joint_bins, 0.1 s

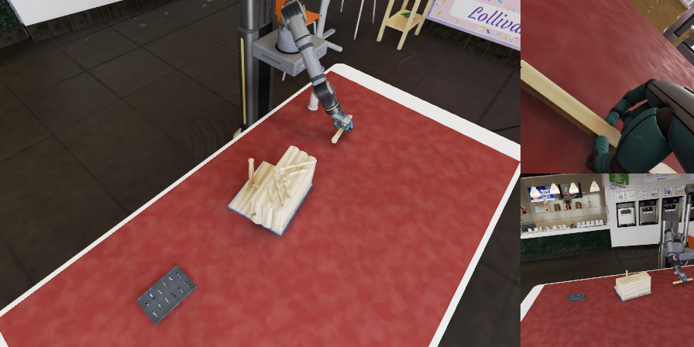R joints 58 61 32 80 15 26 -64, 542 -233 19, -1 14 -99, 99 13 1, 7, tips 14 26 90, 15 53 91, 6 38 53. Torso joints 518. Base. Camera 908 -1204 946, -40 47 -79, 75 66 1

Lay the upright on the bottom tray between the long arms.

128 128 128 128 128 128 128 0 128 128 128 128 128 128 128 128 128 128 128 128 128
